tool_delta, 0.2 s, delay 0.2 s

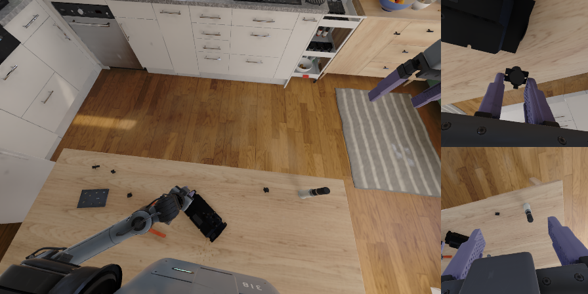R 438 291 251, 0 100 0, 98 0 -18, 94. L -155 736 67, 13 93 35, -81 -10 58, 30. Base. Head 10 68. Camera 864, 0 93 38, 100 0 0

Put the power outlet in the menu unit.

R500500500 L508477482503509507470 B500500500 E501500
